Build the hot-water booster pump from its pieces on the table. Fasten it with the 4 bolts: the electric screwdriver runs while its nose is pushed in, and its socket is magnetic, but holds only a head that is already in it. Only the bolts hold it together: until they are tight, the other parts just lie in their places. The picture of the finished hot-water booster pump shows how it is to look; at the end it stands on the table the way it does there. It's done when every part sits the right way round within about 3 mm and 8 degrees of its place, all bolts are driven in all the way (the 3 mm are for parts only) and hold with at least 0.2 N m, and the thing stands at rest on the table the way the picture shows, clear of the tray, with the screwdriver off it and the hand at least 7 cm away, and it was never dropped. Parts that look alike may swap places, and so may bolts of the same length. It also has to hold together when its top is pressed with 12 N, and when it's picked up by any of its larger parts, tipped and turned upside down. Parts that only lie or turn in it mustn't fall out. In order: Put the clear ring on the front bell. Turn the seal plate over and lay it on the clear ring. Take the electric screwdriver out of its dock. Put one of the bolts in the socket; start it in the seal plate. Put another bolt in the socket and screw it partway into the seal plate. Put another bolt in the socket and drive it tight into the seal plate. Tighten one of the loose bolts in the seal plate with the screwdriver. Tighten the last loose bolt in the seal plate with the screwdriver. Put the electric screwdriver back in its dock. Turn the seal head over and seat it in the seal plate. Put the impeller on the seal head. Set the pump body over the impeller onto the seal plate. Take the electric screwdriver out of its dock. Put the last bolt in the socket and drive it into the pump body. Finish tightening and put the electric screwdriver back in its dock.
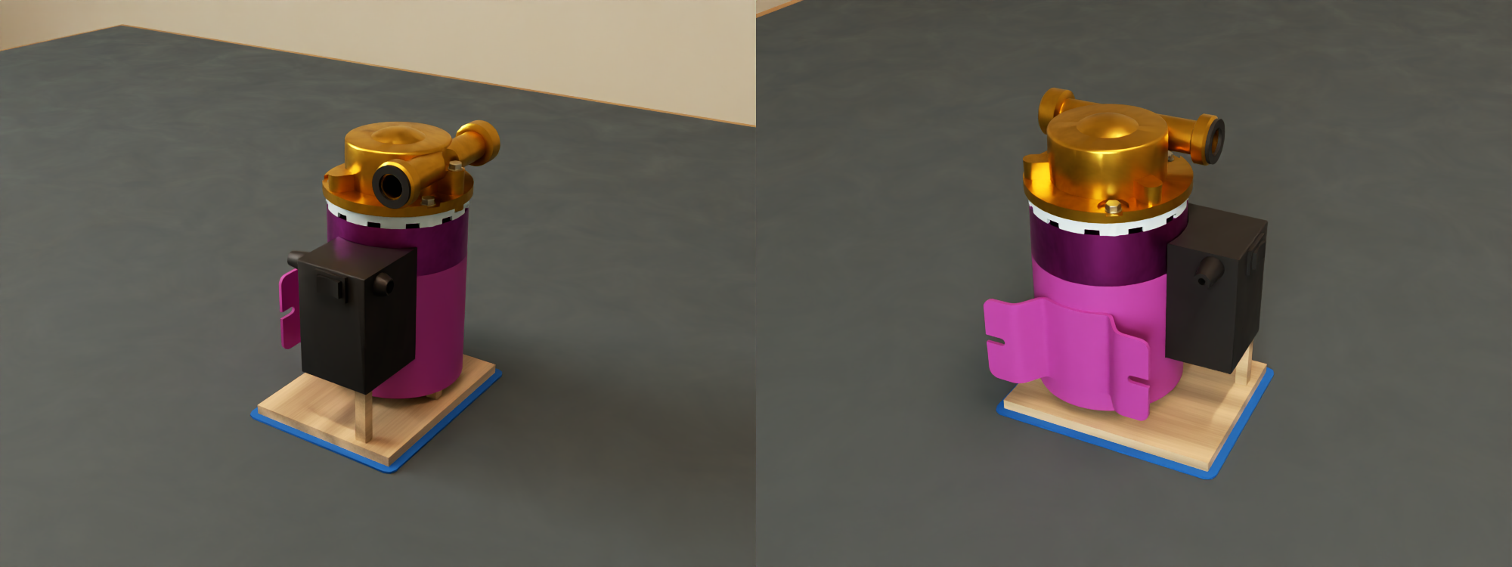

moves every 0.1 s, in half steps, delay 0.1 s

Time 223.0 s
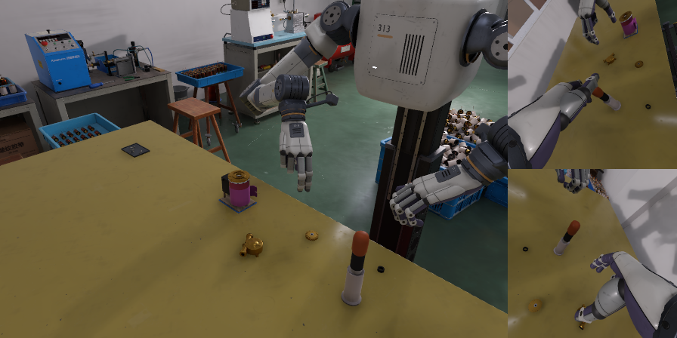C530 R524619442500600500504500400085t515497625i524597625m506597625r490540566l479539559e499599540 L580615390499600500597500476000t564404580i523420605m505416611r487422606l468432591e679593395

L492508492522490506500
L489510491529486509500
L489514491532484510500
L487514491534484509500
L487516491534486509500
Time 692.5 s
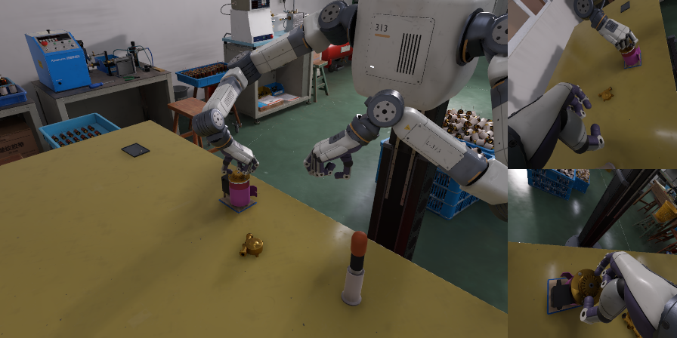C530 R482650497488599507598511514029t516517607i516577608m507544567r490541559l479540553e489580560 L539616433500600501598500478019t517477606i517429608m506456574r491460566l479461560e628604393

Rm500500506r500500502l500499503
Rm500500505r500499505l500500505
Rm500500504
hold
hold
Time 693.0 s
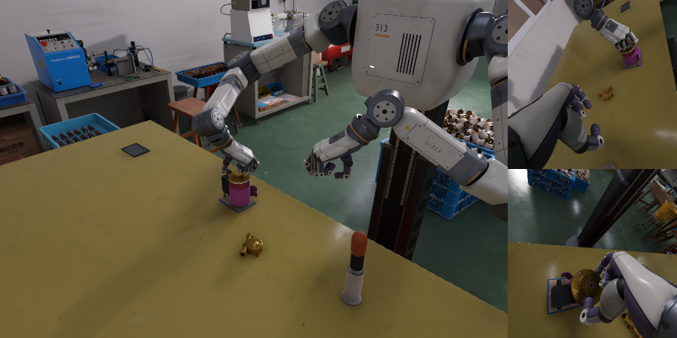C530 R482650497488599507598511514030t516516607i516578607m507544574r490540566l479539559e489580560 L539616433500600501598500478019t517477606i517429608m506456574r491460566l479461560e628604393

hold
R500496500
R500492500
R500484500
R500476500
R500466500
R499460498
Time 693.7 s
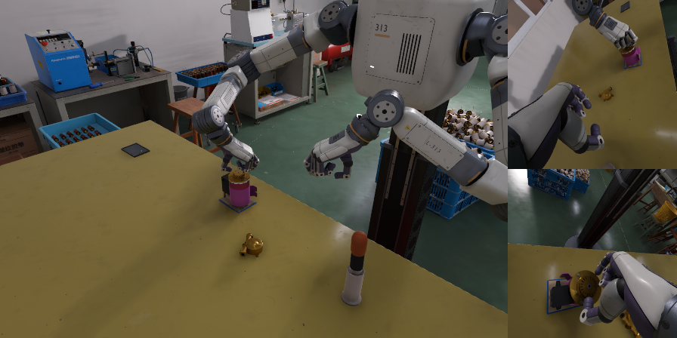C530 R482646497488599507598511514030t516516607i516578607m507544574r490540566l479539559e488579561 L539616433500600501598500478019t517477606i517429608m506456574r491460566l479461560e628604393

R499458496
R499462496
R500470500
R500478500
R500486500
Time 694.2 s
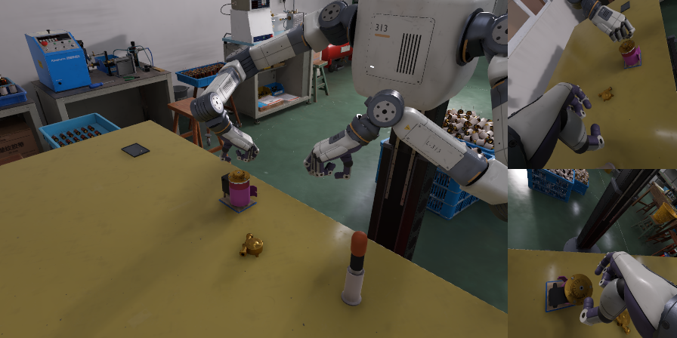C530 R482637497488599507598511514030t516516607i516578607m507544574r490540566l479539559e487576561 L539616433500600501598500478019t517477606i517429608m506456574r491460566l479461560e628604393

hold
hold
hold
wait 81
Lt500501503i500497504m500500503
Lt501509511i500488513m499498518
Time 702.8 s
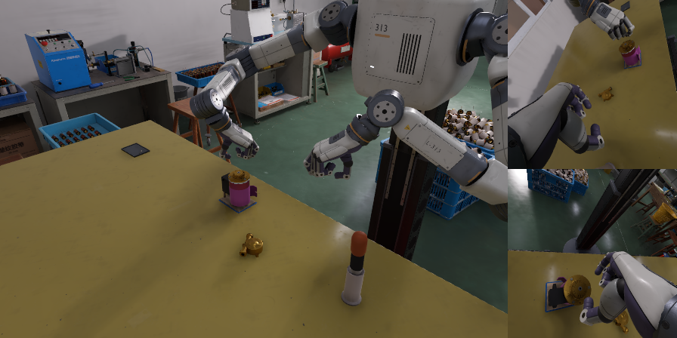C530 R482636496488599507598511514030t516516607i516578607m507544574r490540566l479539559e487576561 L539616433500600501598500478020t517477607i517429609m506456575r491460566l479461560e628604393

Lt501521517i502475517m499480540
Lt501530514i503470511m500456546
Lt500526506i505482504m501446533
Lt498514500i503491499m501456512
Lt497506498i504497499m501475500
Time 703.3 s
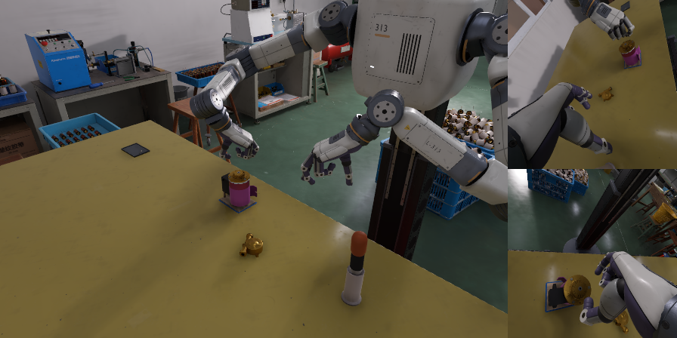C530 R482636496488599507598511514030t516516607i516578607m507544574r490540566l479539559e487576561 L539616433500600501598500478094t518510624i521397625m506404627r491460566l479461560e628604393

hold
Lm500496500
Lm500499500
B500495500
B500487500
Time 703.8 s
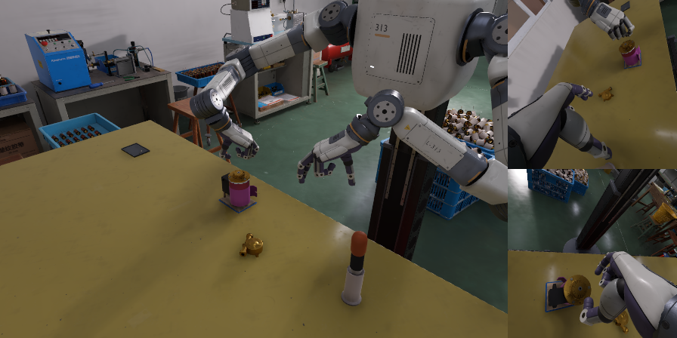C530 R482636497488599507598511514030t516516607i516578607m507544574r490540566l479539559e487576562 L539616433500600501598500478096t515512623i524394624m506394625r491460566l479461560e628604394

B500476500
B500465500
B500455499
B500447499
B499440499
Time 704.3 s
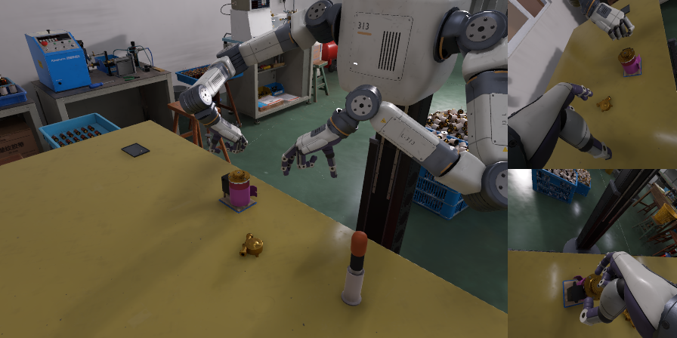C530 R471636508488599507598511514030t516516607i516578607m507544574r490540566l479539559e478576571 L528616445500600501598501478096t515512623i524394624m506394625r491460566l479461560e619604403

B499435500
B500432500
B500428499
B500428499
B500429499
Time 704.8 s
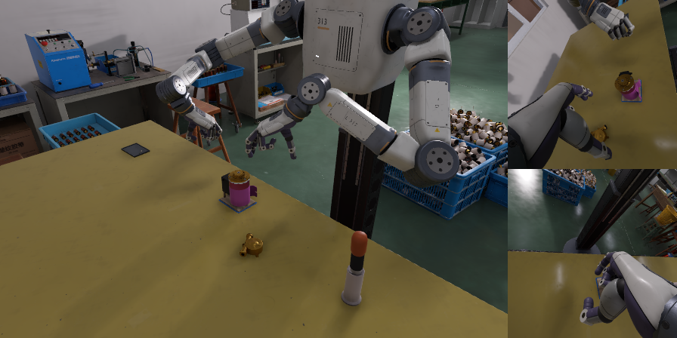C530 R445636537488599507598511514030t516516607i516578607m507544574r490540566l479539559e450576602 L502616474500600501597500478096t515512623i524394624m506394625r491460566l479461560e591604434

B500433499
B500437499
B500442500
B500450500
B500458500
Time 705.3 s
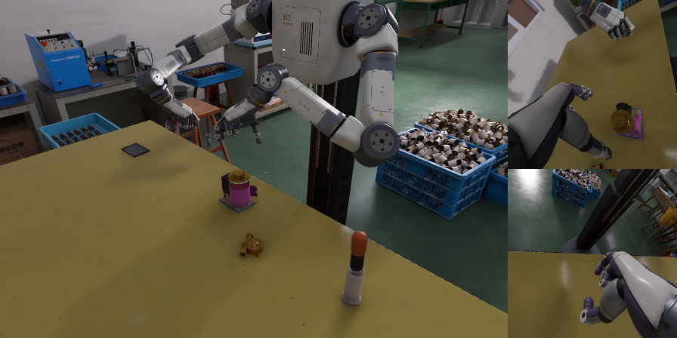C530 R424636561488599507598511514030t516516607i516578607m507544574r490540566l479539559e429576626 L481616497500600501597500478096t515512623i524394624m506394625r491460566l479461560e570604457

B500468499
B500479500
B500489500
hold
hold
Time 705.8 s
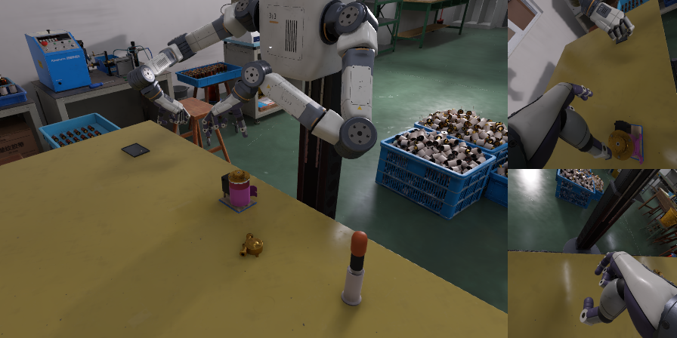C530 R417636568488599507598511514030t516516607i516578607m507544574r490540566l479539559e423576633 L474616505500600501597500477096t515512623i524394624m506394625r491460566l479461560e563604464

hold
hold
hold
hold
hold
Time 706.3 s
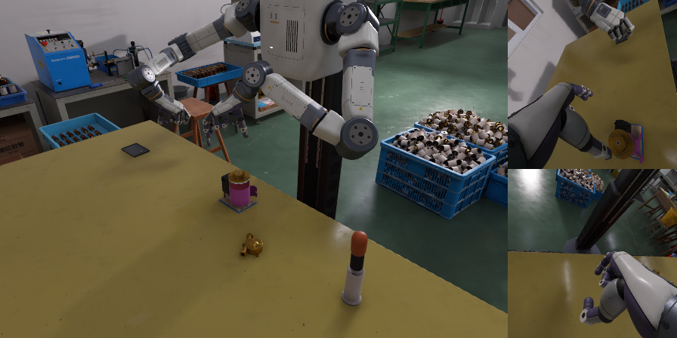C530 R417636568488599507598511514030t516516607i516578607m507544574r490540566l479539559e423576633 L474616505500600501597500477096t515512623i524394624m506394625r491460566l479461560e563604464

hold
hold
hold
hold
hold
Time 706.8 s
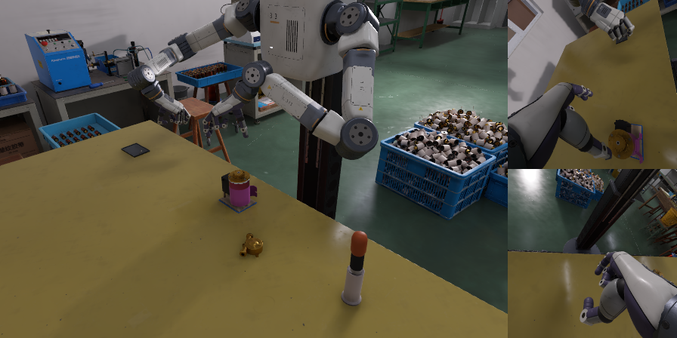C530 R417636568488599507598511514030t516516607i516578607m507544574r490540566l479539559e423576633 L474616505500600501597500477096t515512623i524394624m506394625r491460566l479461560e563604464

hold
Lt500496501i500503501m500503500
L505508488t500489501i500509501m500513500
L510520470i500509501
L517536450t500492501i500507500m500511500
L519548435500502500500t500495500i500506500
L522558421t500492501i500504501m500503500l500500499
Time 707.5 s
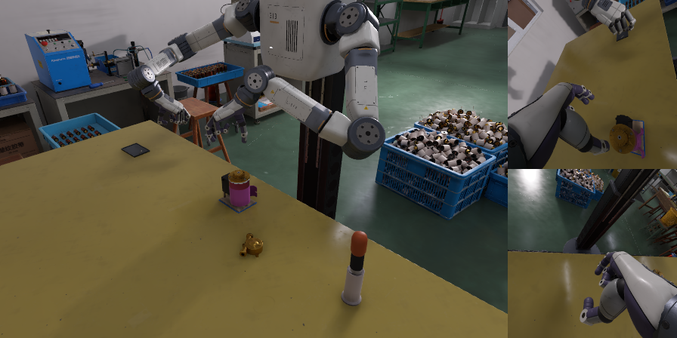C530 R417636568488599507598511514030t516516607i516578607m507544574r490540566l479539559e423576633 L476621497500600501597500477080t515501624i523404625m506407625r491460566l479461560e572603462

L524560413t501480500i500509501m500508500r500499498l500500498
L527562410t500499500i500502500m500500501r500499500l500499500
L528564407500502500500m500498500
L528564407m500496500l500500501
L527562412t500505500
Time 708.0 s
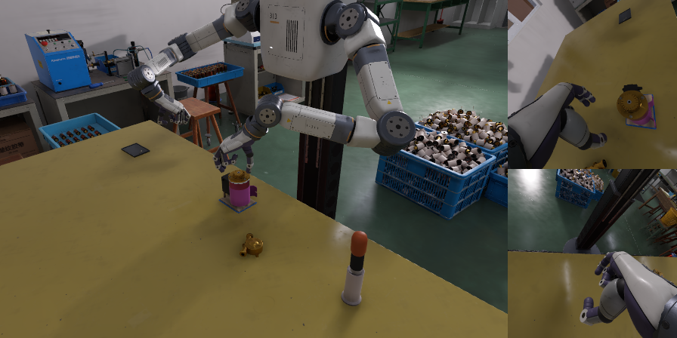C530 R417636568488599507598511514030t516516607i516578607m507544574r490540566l479539559e423576633 L483637475500600501597500476071t515495624i523410625m506409626r491459566l479461560e587597459

L526564412
L524564413498502501500
L523560419
L523554427
L520548436500500500500
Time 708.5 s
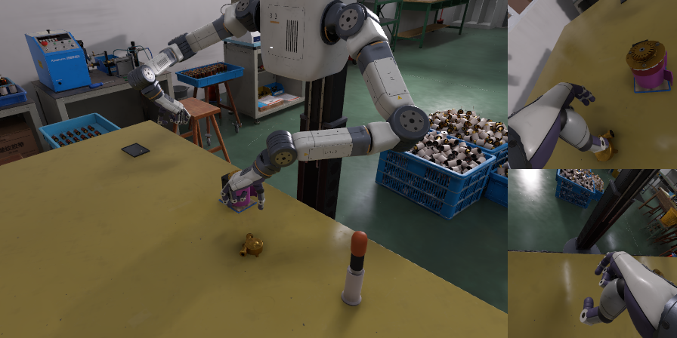C530 R417636568488599507598511514030t516516607i516578607m507544574r490540566l479539559e423576633 L488651455500600500597500475074t515498625i523409625m506409625r491459566l479461560e591595458

L514538446
L510530460
L507522471
L506514484500502500500
L502506493
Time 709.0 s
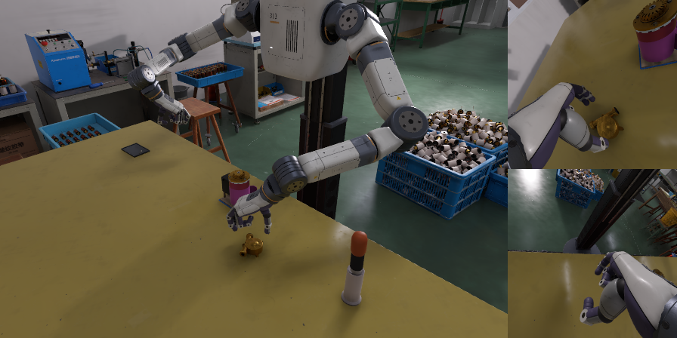C530 R417636568488599507598511514030t516516607i516578607m507544574r490540566l479539559e423576633 L492661442500600501597500475074t515498625i523409625m506409625r491459566l479461560e590596458

hold
hold
hold
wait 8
L502512499
L504532499
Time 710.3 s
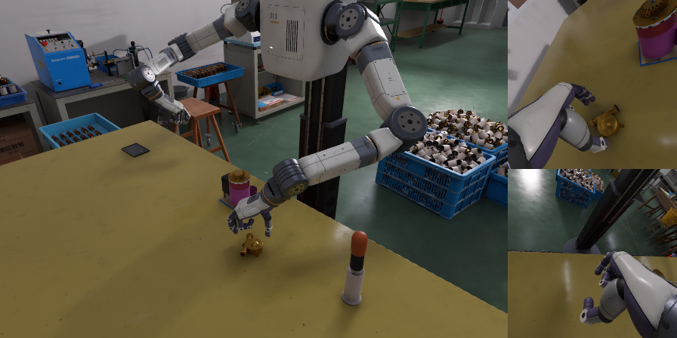C530 R417636568488599507598511514030t516516607i516578607m507544574r490540566l479539559e423576633 L492661441500600500596500474074t515498625i523409625m506409625r491459566l479461560e590596458

L504548501
L505552503
L503546503498500501500
L501536502
L498520501
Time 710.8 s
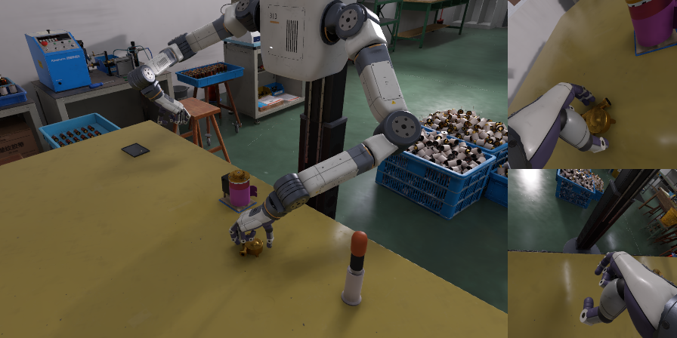C530 R417636568488599507598511514030t516516607i516578607m507544574r490540566l479539559e423576633 L493673442500600500597500474074t515498625i523409625m506409625r491459566l479461560e587600461

L500508500
hold
hold
hold
Lt500493500i500507500m500507500
Lt500489500i500512500m500512500
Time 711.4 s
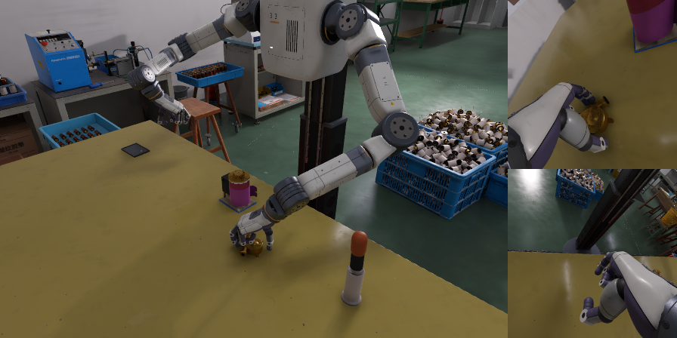C530 R417636568488599507598511514030t516516607i516578607m507544574r490540566l479539559e423576633 L493674442500600500597500474072t515497625i523410625m506410625r491459566l479461560e587600462

Lt500489500i500512500m500512500
Lt500489500i500512500m500512500
L500502500t500490500i500510500m500498500
Lt500498500i500501500m500501500
Lt501490498i499504499m500504498r500500498l500500498
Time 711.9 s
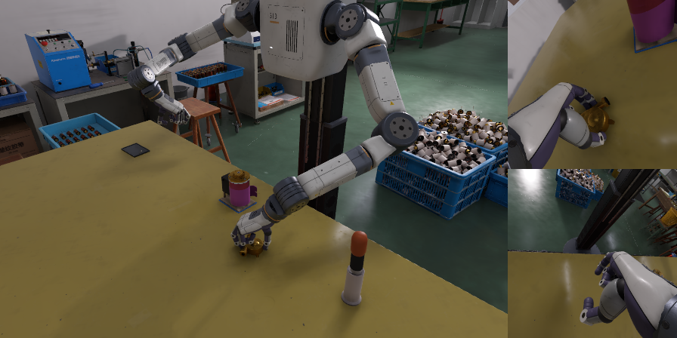C530 R417636568488599507598511514030t516516607i516578607m507544574r490540566l479539559e423576633 L493674442500600500597500474052t515487625i524422626m506418626r491459566l479461560e587600462

Lt501482497i499508498m500510497r499500497l501500497
Lt501481497i499510499
Lt501480497i499513498m500511498r500500497l501499497
Lm500510499r500500497
Lt501479497l500500498
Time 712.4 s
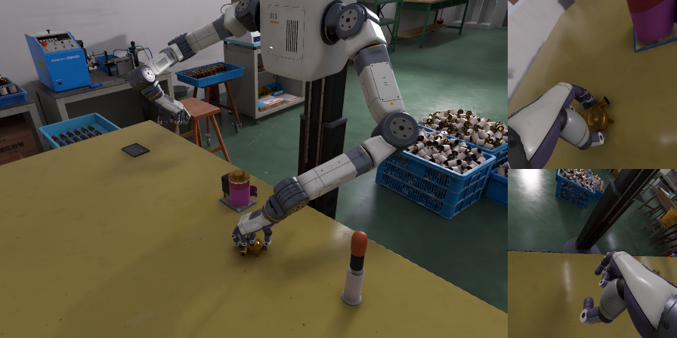C530 R417636568488599507598511514030t516516607i516578607m507544574r490540566l479539559e423576633 L493675442500600500597500474049t515486624i524422625m506422625r490459561l479460556e587601462

Lr500500497l500500498
Ll500500498
L500498500r500499497l500499498
L500494500l500499498
L499488498r500499498
L499482498r500499498
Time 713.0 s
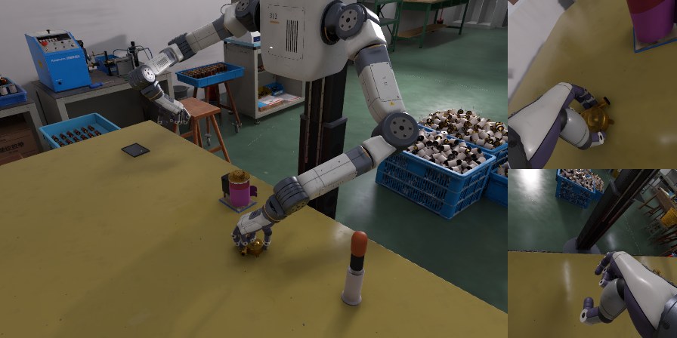C530 R417636568488599507598511514030t516516607i516578607m507544574r490540566l479539559e423576633 L493674442500600500597500474049t515486624i524422625m506422625r490459558l479459552e587600461

L500478500l500499499
L501474502r499499499
L498474501
L498474501
L500480500
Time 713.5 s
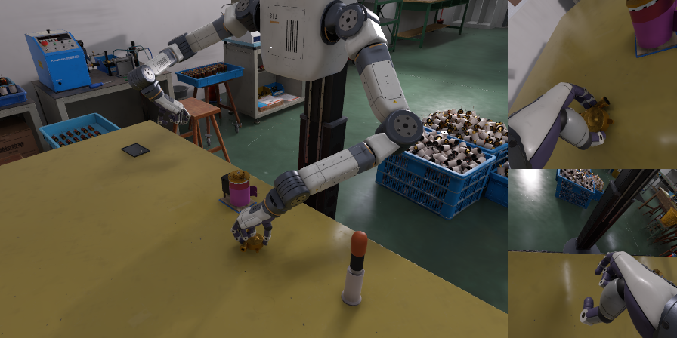C530 R417636568488599507598511514030t516516607i516578607m507544574r490540566l479539559e423576633 L493669442500600500597500474049t515486624i524422625m506422625r490458556l478458551e589598460

Lr500499500
Lt502479496i498512498
hold
hold
hold
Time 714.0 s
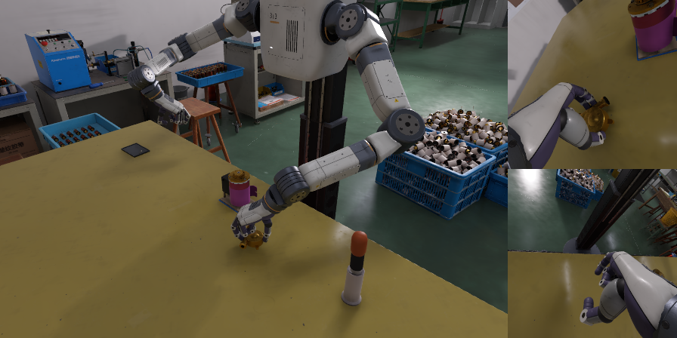C530 R417636568488599507598511514030t516516607i516578607m507544574r490540566l479539559e423576633 L493667442500600500597500474049t515486624i524422625m506422625r490457556l478458551e589598460

hold
hold
hold
hold
hold
hold
hold
hold
hold
Lm501509498
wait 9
Lt503479497
Lm500509498
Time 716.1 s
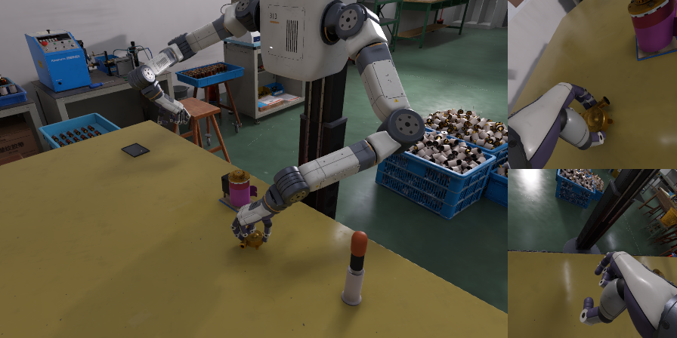C530 R417636568488599507598511514030t516516607i516578607m507544574r490540566l479539559e423576633 L493667442500600500597500474049t515486624i524422625m506422625r490457556l478458551e589598460

hold
Lt501479496
hold
hold
hold
hold
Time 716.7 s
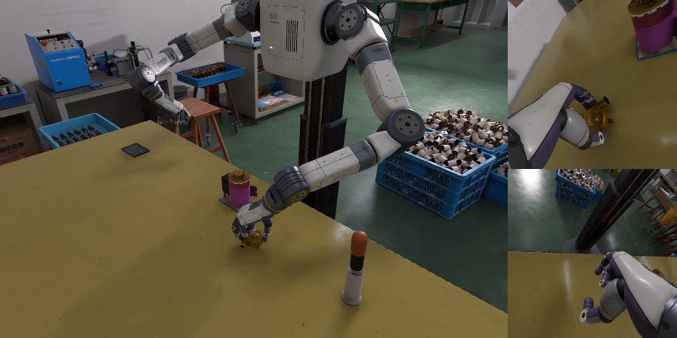C530 R417636568488599507598511514030t516516607i516578607m507544574r490540566l479539559e423576633 L493667442500600500597500474049t516486624i524422625m506422625r490457556l478458551e589598460

R503502495500502500500 L498490507500496500500
R507504481499506498500 L495476518500490500500
R513508465498512499500 L492456531500482500500
R518512453498518499500 L489440544500476500500
R526516443498520499500 L486426556498472501500
R531518433495524497500 L484420562498468501500
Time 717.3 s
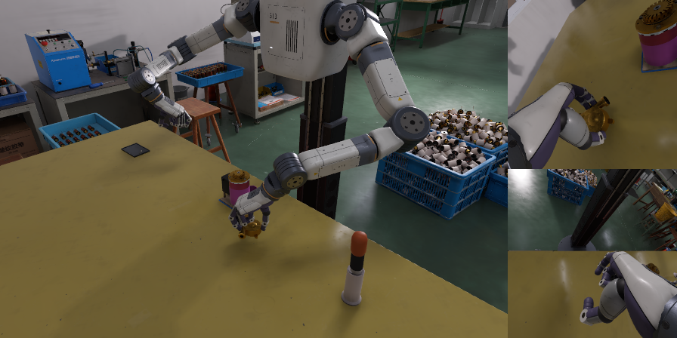C530 R420638560490599507599510504030t516516607i516578607m507544574r490540566l479539559e423580627 L491658449500600500599500487049t516486624i524422625m506422625r490457556l478458551e594596460

R534518426495526497500 L484416562500466500500
R531520425495526497500 L486414562500464500500
R531520423495526497500 L486422564499464498500
R534518420495526497500 L484438571499462498500
R535516422495526497500 L485458573499462498500
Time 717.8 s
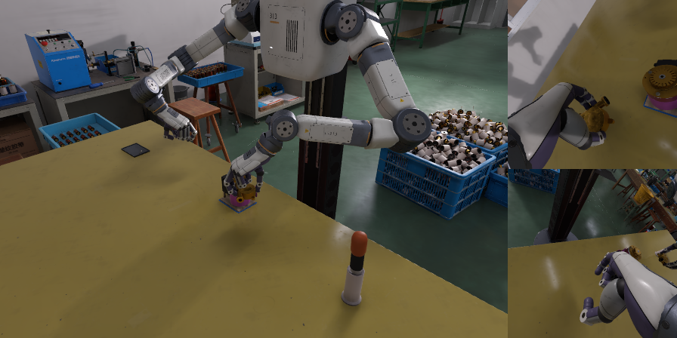C530 R428643541494600505598507481030t516516607i516578607m507544574r490540566l479539559e425588616 L488637465501600498598500518049t516486624i524422625m506422625r490457556l478458551e592601464

R533516424495526497500 L485476575500460500500
R530516429495526497500 L485492573500460500500
R528516434495524497500 L484506571499462498500
R525514439495522497500 L484514569498464499500
R520514445496520499500 L486516564498468499500
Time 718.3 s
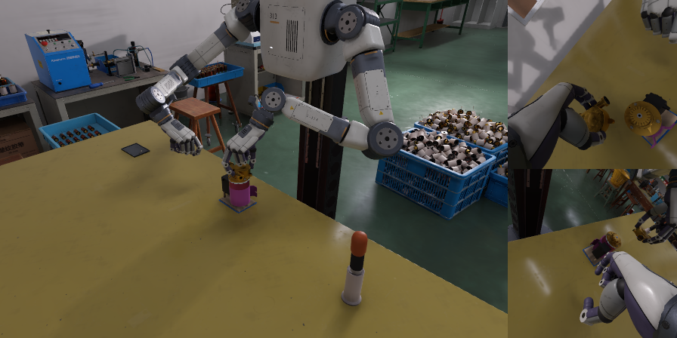C530 R436647523498600503592503460030t516516607i516578607m507544574r490540566l479539559e428594606 L484634483502600498587500550049t516486624i524422625m506422625r490457556l478458551e580615478

R518512452496518499500 L491516558498472499500
R516510460496514499500 L492512548500476500500
R516506467498510499500e505504482 L493512541500480500500
R511506472498508499500 L493506529500486500500
R507504479498506501500 L495504518499492498500
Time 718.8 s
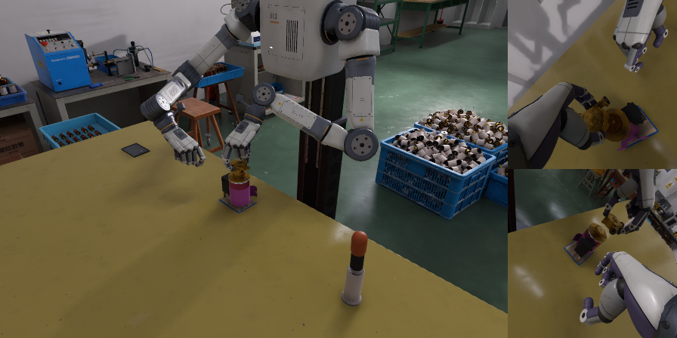C530 R440650512499600501586501449030t516516607i516578607m507544574r490540566l479539559e430597601 L482637495502600498574500567049t516486624i524422625m506422625r490457556l478458551e573620489

R504504491498504501500
R501500498
L502498499
hold
hold
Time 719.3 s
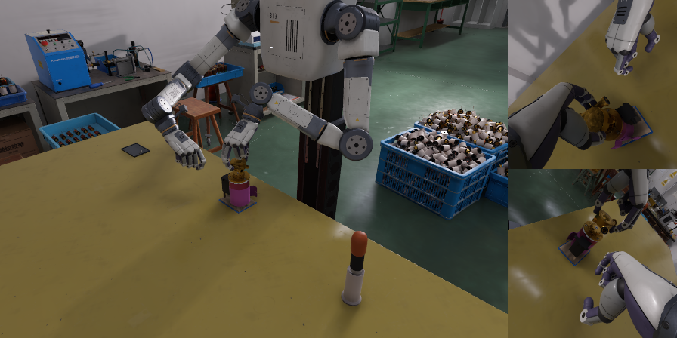C530 R441650510499600500584501446030t516516607i516578607m507544574r490540566l479539559e431597600 L481638497503600498572500570049t516486624i524422625m506422625r490457556l478458551e571621492

hold
hold
Lt501479496
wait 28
Lt500479496
hold
hold
L501500502498500501500t502479497
L498508501
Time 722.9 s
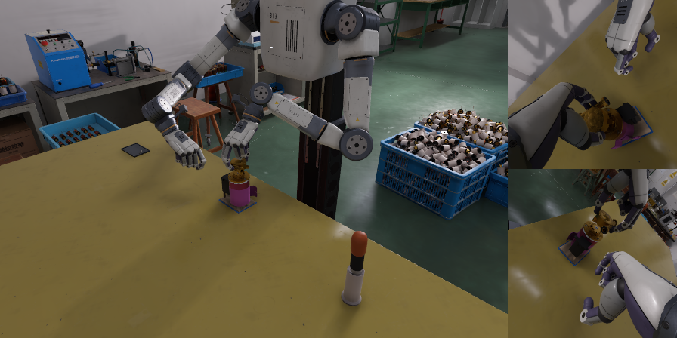C530 R441650510499600500584501446030t516516607i516578607m507544574r490540566l479539559e431597600 L481638497503600497572500570049t514486624i524422625m506422625r490457556l478458551e571621492

L498516501496502499500
L498516501
L500514500
L500508500
L501504502
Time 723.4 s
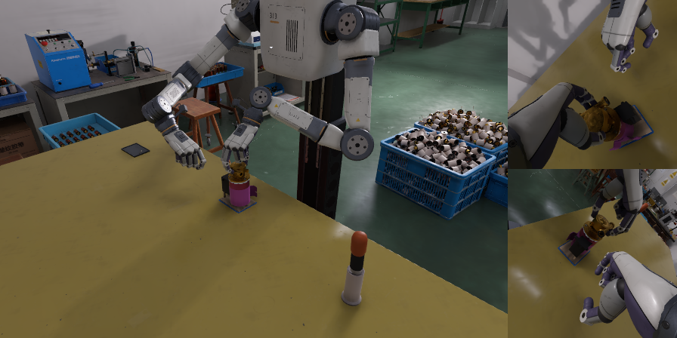C530 R441650510499600500584501446030t516516607i516578607m507544574r490540566l479539559e431597600 L481642497503600495572501569049t515486624i524422625m506422625r490457556l478458551e573621492

hold
L500500500
hold
hold
hold
Lt502479496
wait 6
Lt503479496
hold
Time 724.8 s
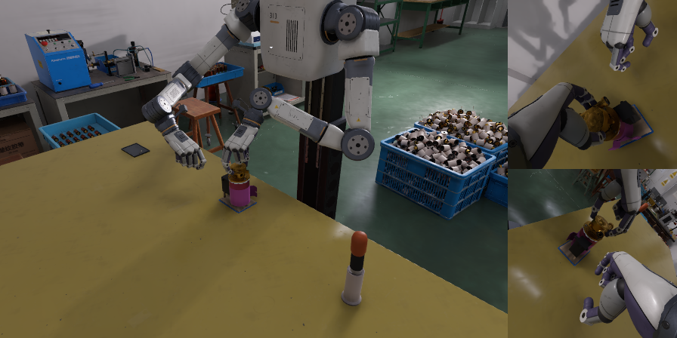C530 R441650510499600500584501446030t516516607i516578607m507544574r490540566l479539559e431597600 L481642497503600495572501569049t515486624i524422625m506422625r490457556l478458551e573621492

hold
Lt501479496
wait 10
L501498502
hold
hold
hold
Lt500479496
hold
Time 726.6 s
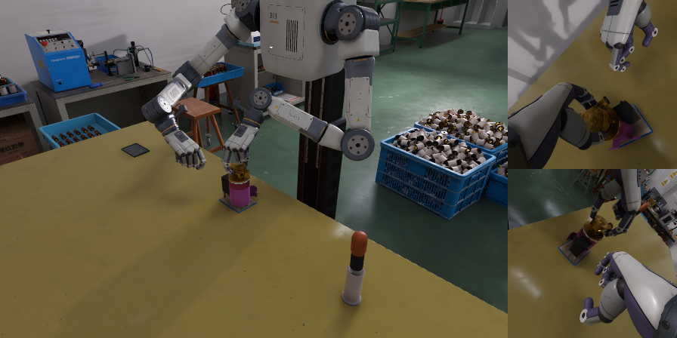C530 R441650510499600500584501446030t516516607i516578607m507544574r490540566l479539559e431597600 L481642497503600495572501569049t516486624i524422625m506422625r490457556l478458551e573621492

hold
hold
hold
Lt502479496
hold
hold
hold
hold
Lt502479497
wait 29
Lt502479496
hold
hold
hold
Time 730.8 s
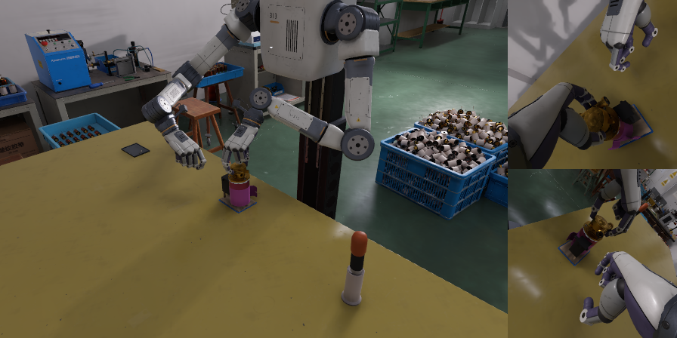C530 R441650510499600500584501446030t516516607i516578607m507544574r490540566l479539559e431597600 L481642497503600495572501569049t516486624i524422625m506422625r490457556l478458551e573621492

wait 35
L500504500
L500508500
L502510499
L502508499
L502508499
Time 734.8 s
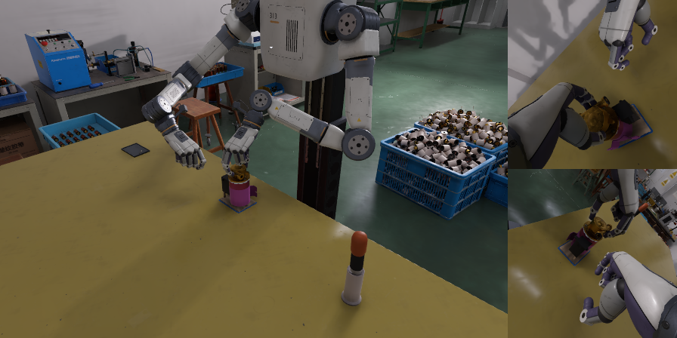C530 R441650510499600500584501446030t516516607i516578607m507544574r490540566l479539559e431597600 L481644497503600495572501569049t516486624i524422625m506422625r490457556l478458551e574622492

L500506500
L501506502
L502510501t501480497i499511499m500511498
L501524498t501488498
Lt501489499i500506500m500507499
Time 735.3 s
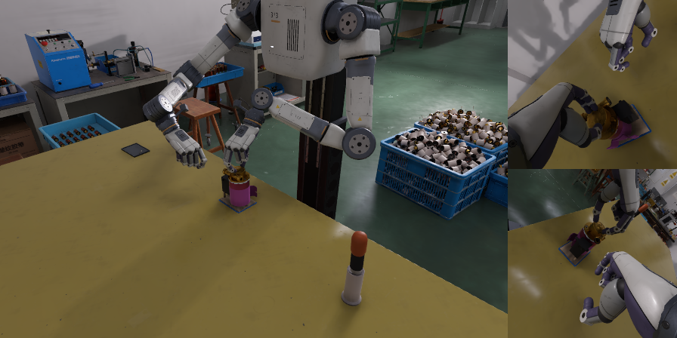C530 R442650510499600499584501446030t516516607i516578607m507544574r490540566l478539559e431597600 L482643498502600496572502569024t515472622i523434624m506432623r490457556l478458551e573621492

Lt501488498i500506499m500505499
Lt502489499i500504500
Lt502493500i500501500m500500501
Lt502496501i501498501
Lt501499501i501497501m500497502
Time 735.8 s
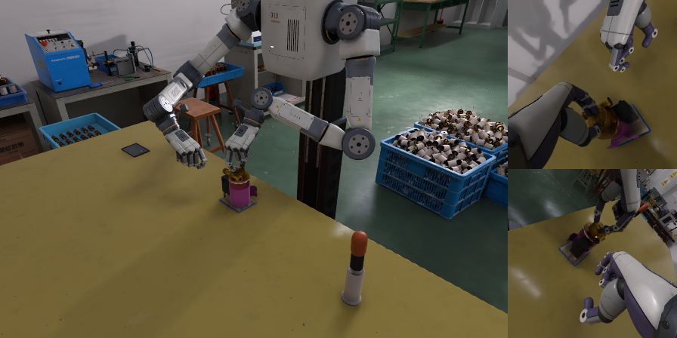C530 R442650510499600499584501446030t516516607i516578607m507544574r490540566l478539559e431597600 L481642498502600496572501569019t515471623i523438624m506437623r490457556l478458551e573622493

L498530494t500500501i501496501r500501501l501500501
Lt500501501i500494501m500496501r500501502l501501502
Lt501506501i500490501m500492501r500501505l501501504
Lt501510501i500487501m500487501r500500506l501502506
Lt501510501i501488501m500488501r500501506l501502506
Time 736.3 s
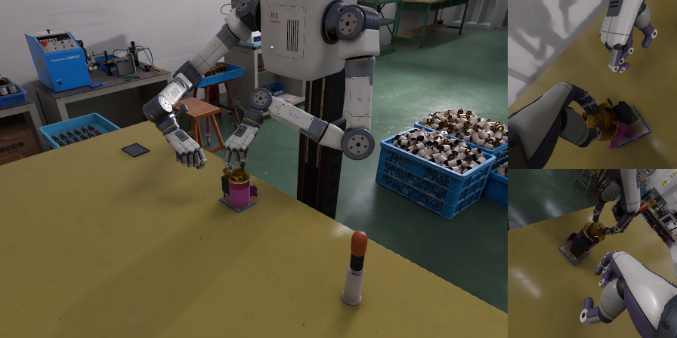C530 R441650510499600499584501446030t516516607i516578607m507544574r490540566l478539559e431597600 L481643498502600496572501569035t515479624i523430625m506430624r490458561l478460555e573622493

Li501491501m500491501r500501505l501501504
Lr500502503l501500502
hold
L504508501i500501500m500501500
hold
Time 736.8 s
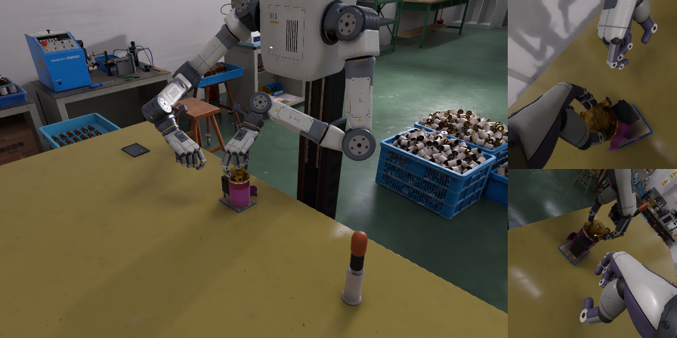C530 R441650510499600500584501446030t516516607i516578607m507544574r490540566l478539559e431597600 L481645497502600495572502569052t515486624i524420626m506419625r490460566l479461559e574622492

hold
Lt500496500m500501500
Lt500490499i499505500m500504500r500499498l500500499
Lt501483498i499508499m500508499r500500497l501500497
Lt501482497i499509499m500509499r500500497
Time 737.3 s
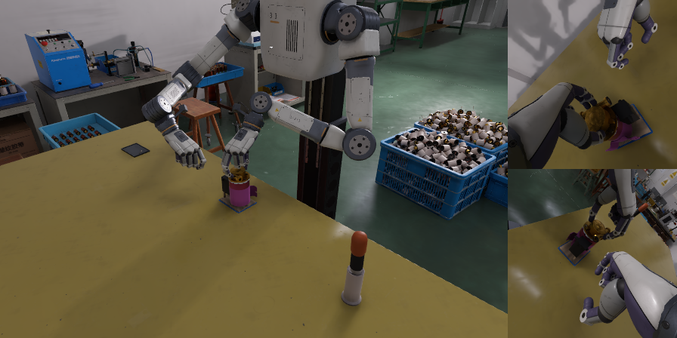C530 R441650510499600500584501446030t516516607i516578607m507544574r490540566l478539559e431597600 L481645497502600495572502569046t515482624i524422625m506421625r490460564l479461558e574622492

L500502500t501486498m500507499r500500497
L499500498t502491499i500504500m500504499r500500497l501500498
L499496496t502498501i500501500m500502500r500500497l500500498
L498484494t501513502i501493501m500495501r500500504l500500503
L499470498t500513502l500500504
